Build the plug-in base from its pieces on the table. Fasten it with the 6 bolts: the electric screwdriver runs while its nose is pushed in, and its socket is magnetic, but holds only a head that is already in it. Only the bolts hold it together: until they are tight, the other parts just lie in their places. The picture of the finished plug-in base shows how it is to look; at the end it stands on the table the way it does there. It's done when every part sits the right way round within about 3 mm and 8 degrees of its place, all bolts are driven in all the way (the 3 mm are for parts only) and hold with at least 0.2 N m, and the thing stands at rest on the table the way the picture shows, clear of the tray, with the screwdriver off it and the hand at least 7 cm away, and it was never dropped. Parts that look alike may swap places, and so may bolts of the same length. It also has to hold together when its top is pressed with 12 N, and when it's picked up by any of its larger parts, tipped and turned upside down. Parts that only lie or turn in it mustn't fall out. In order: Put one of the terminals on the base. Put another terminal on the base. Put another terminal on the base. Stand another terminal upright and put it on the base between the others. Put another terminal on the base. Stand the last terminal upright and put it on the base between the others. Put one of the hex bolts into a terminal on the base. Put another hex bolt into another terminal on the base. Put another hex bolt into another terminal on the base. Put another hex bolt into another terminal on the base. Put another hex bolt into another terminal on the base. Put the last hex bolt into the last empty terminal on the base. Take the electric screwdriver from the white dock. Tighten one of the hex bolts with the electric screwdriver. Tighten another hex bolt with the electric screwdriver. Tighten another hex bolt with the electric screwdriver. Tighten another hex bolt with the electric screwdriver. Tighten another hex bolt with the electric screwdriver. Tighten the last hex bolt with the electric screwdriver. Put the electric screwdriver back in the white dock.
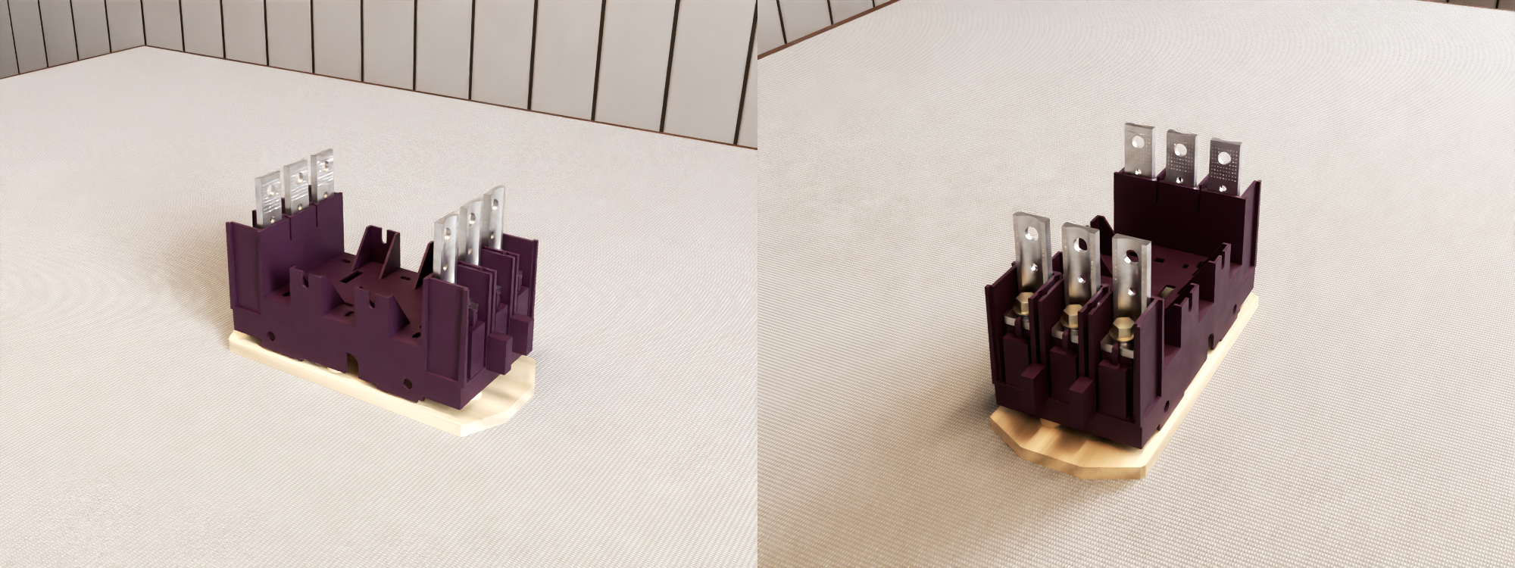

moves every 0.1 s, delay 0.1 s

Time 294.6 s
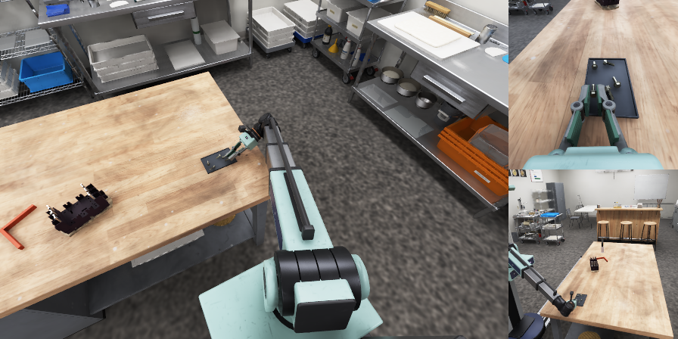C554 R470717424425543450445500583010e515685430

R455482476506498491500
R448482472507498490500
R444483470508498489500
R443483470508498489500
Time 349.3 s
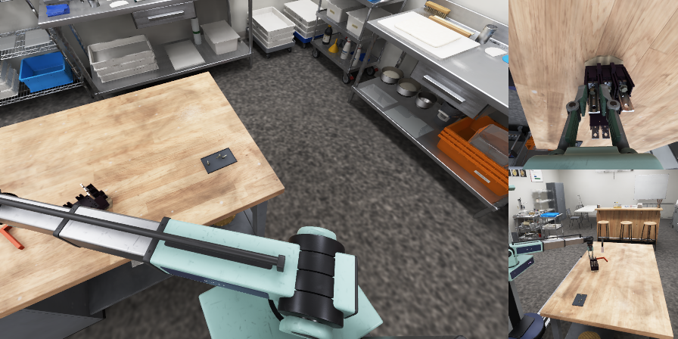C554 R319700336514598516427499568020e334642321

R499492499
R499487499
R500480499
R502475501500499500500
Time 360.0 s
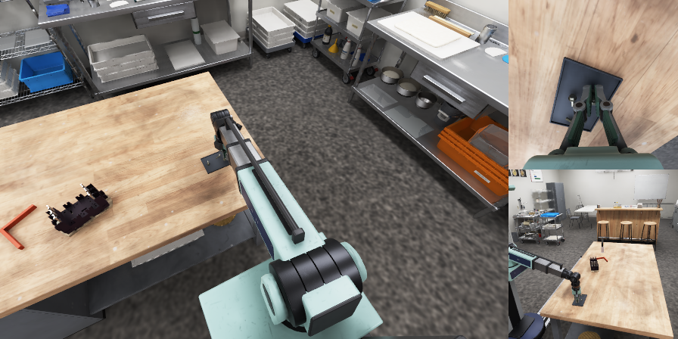C554 R465720427500600500579500439005e474657404

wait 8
R500501500
R500503500
hold
R500503500
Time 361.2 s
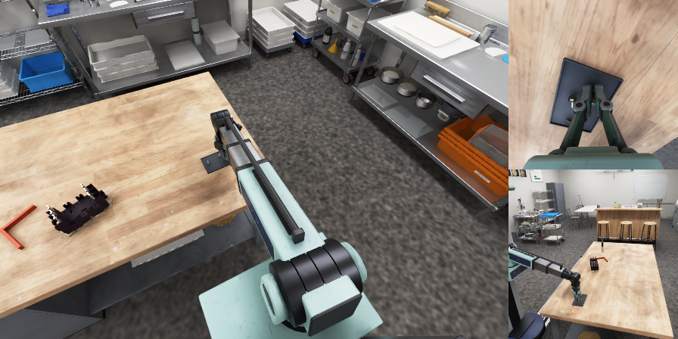C554 R465721427500600500579500439005e474658404

hold
R500501500500500500514
R500500500500500500504
hold
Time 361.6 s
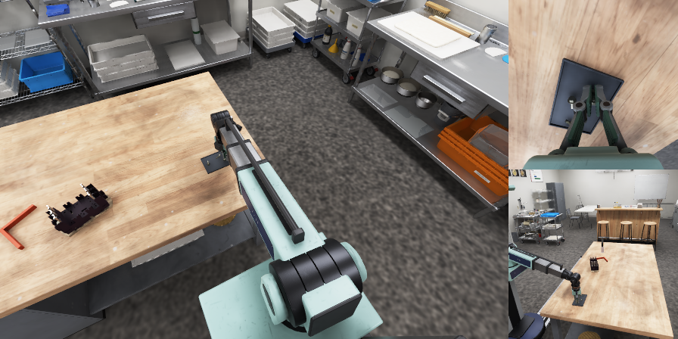C554 R465721427500600500579500439008e474659404

hold
hold
hold
hold
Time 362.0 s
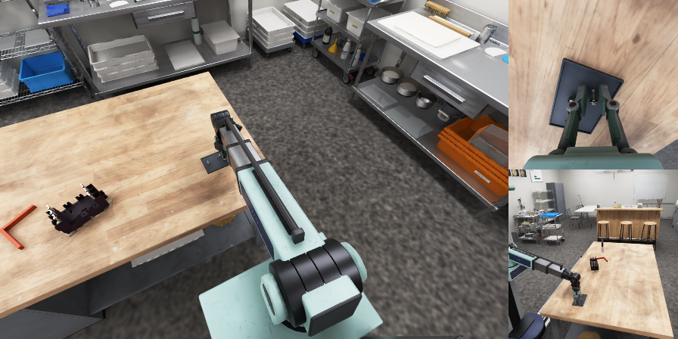C554 R465721427500600500579500439012e474659404

hold
R500499500
R500497500
R500493500501500499500
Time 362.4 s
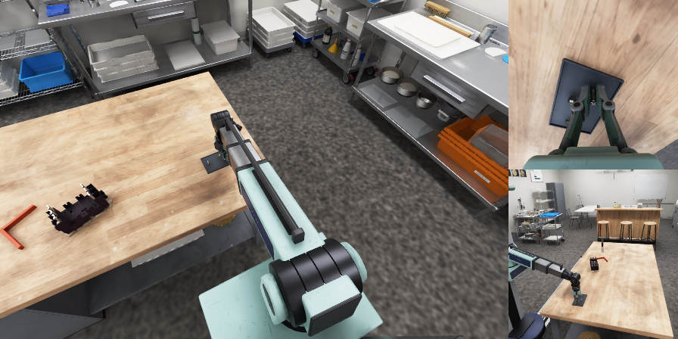C554 R465721427500600500579500439010e474659404

R499489499503500498500
R499488498507500495500
R498489498511500492500
R497492497514500489500
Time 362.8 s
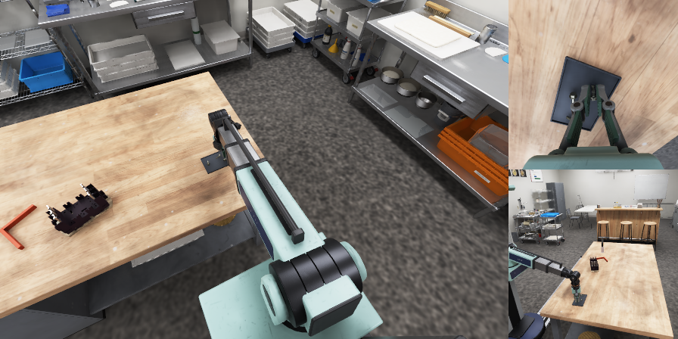C554 R465718426504600505579500438010e473656402

R496495496516500487500
R496497495517500486500
R496497495518500486500
R497498496519500486504
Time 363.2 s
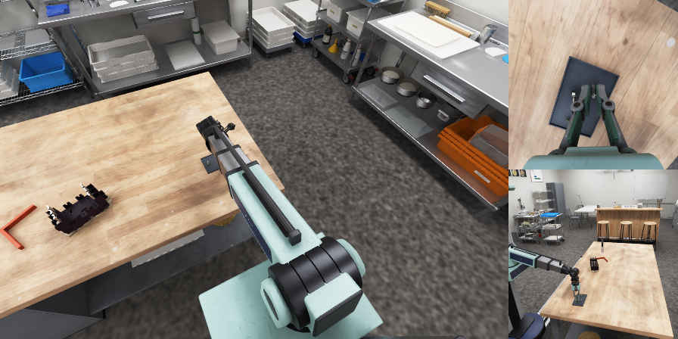C554 R464716425519595523579499438010e466656392

R497498496519500486500
R497499496519500485500
R496498496518499485500
R496499495518500485500
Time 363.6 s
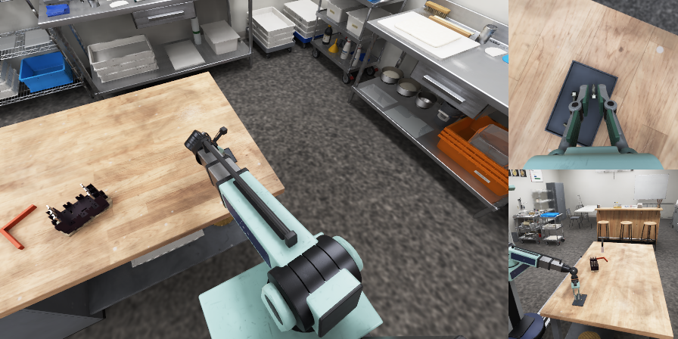C554 R463715424534583544579500438014e458660380

R496498496518500486500
R497499496519500486500
R497499496519500486500
R498500496518500486500
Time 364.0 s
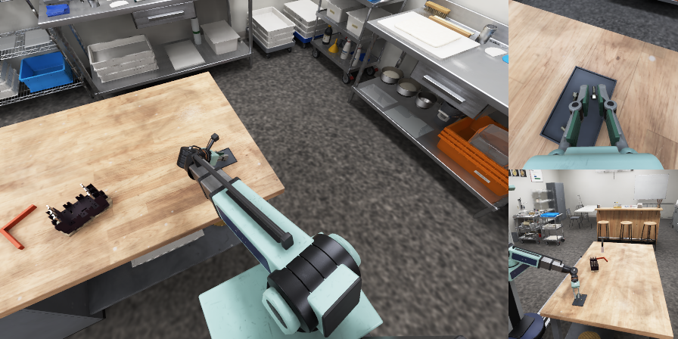C554 R462715422547565560579500439014e450668371

R497500496516500487500
R498500497513500489503
R498500498510500492500
R499499499506500495500
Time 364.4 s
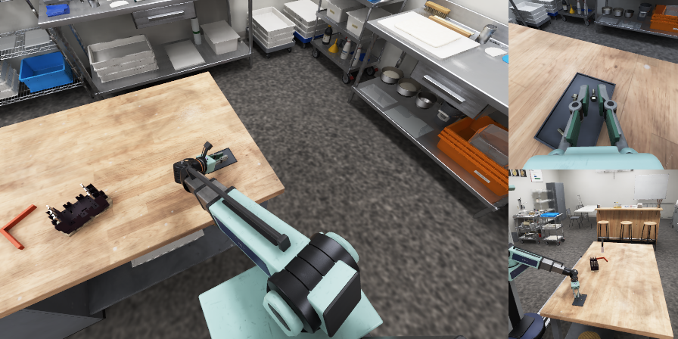C554 R461715421555545570579499439016e445678364

R500500499503500498500
hold
hold
hold
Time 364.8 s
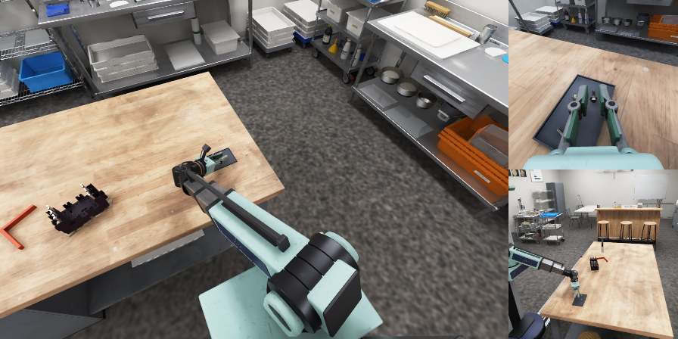C554 R461715421556541572579500439017e444681363

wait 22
R500502500
R500505500
R500510500
R500513500500499500500
R500513499
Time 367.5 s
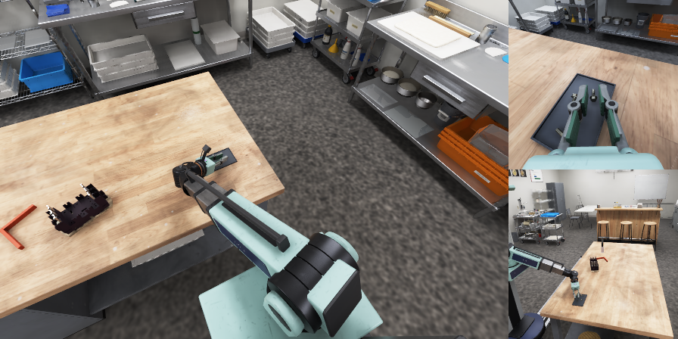C554 R461716421556541572579500439017e444682363

R500511499
hold
hold
R500501500
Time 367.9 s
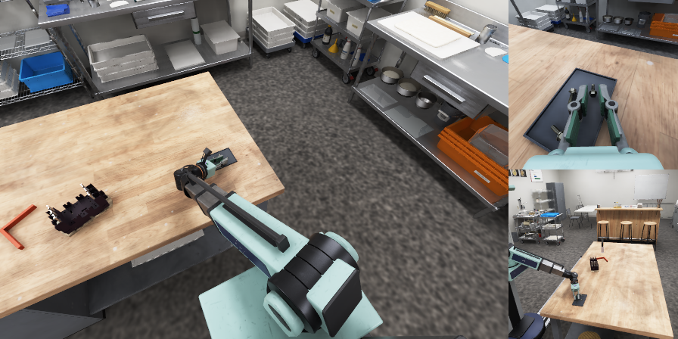C554 R461720421556540573580500439017e444686363

R500500500500500500495
hold
hold
R500500500500500500506
R500500501
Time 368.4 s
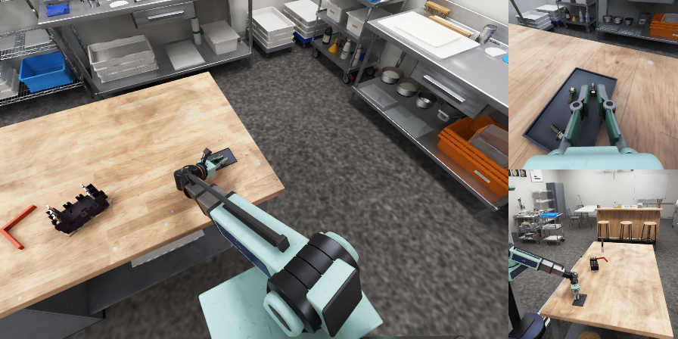C554 R461720421556541573580500439012e444686363

R502500502
R502500503
hold
hold
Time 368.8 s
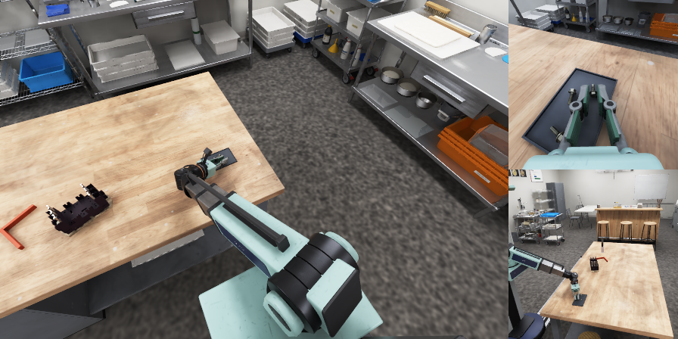C554 R462720421556541573580500439013e445686364

R500500500500500500487
hold
hold
hold
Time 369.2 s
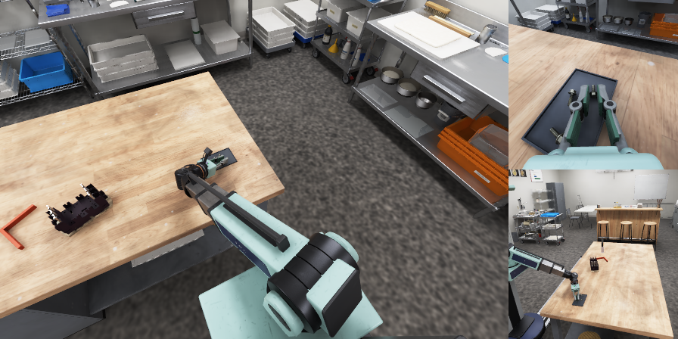C554 R462720421556541573580500439011e445686364

hold
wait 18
R500498500
R499496500
R496492499499500501500
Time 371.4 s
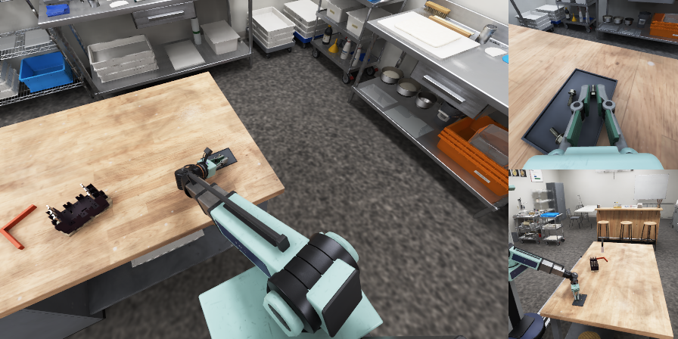C554 R462720421556541573580500439010e445686364

R491489496498500501500
R482487491495500503500
R472485487493501506500
R461485481489501509500
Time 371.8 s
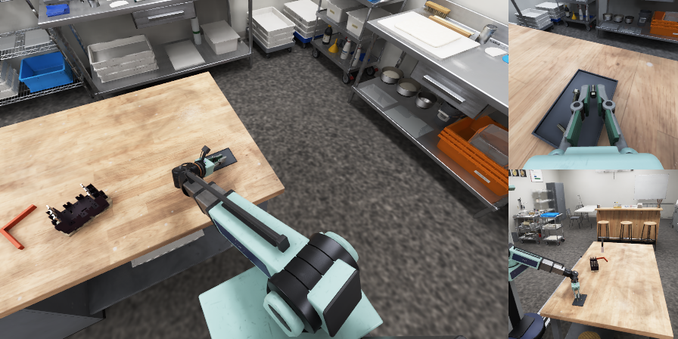C554 R459717420555543572580499439010e443682363

R451485476487501510500
R445486473485501511500
R442486472485502512500
R442486473484502513500
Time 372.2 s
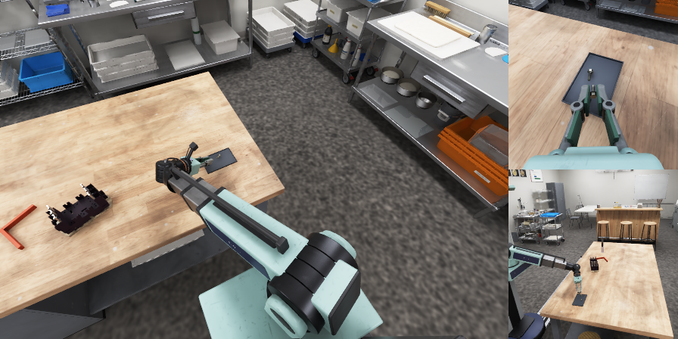C554 R441711412549561562579499438010e428667360

R442486473484502513500
R442486473484501513500
R442487473484501513500
R442487472485501513500
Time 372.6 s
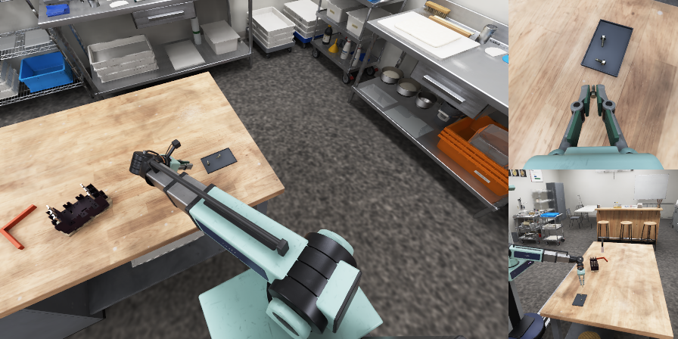C554 R424707403541576550577500437010e419658359

R442487472485502513500
R442487472485502513500
R442487473484502513500
R442487473484501513500
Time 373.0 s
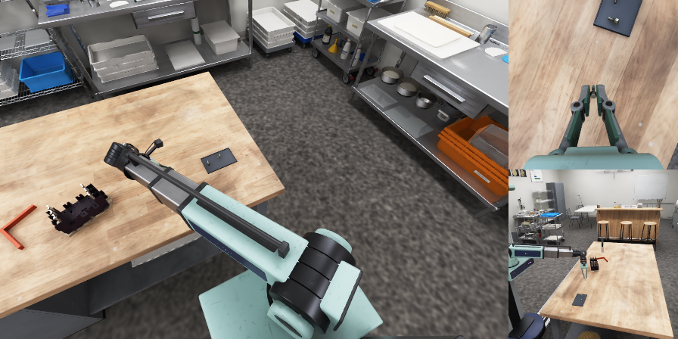C554 R404702393529589535576500435010e407648359

R442487474484501513500
R442486475485502514500
R442487475485502514500
R442487474485502514500
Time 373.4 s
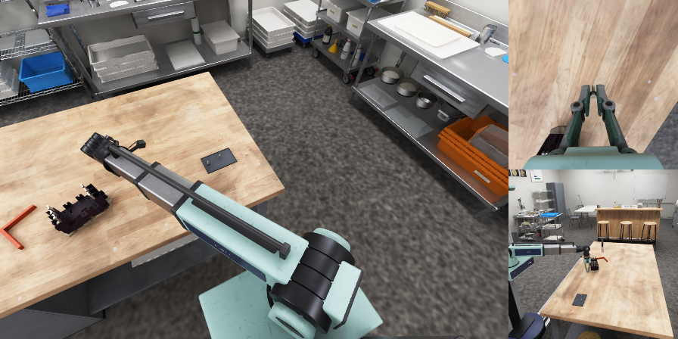C554 R384698384515597517575500434010e395640361

R442488473485502513500
R444488474485502513500
R446489474486502513500
R453493477487501512500
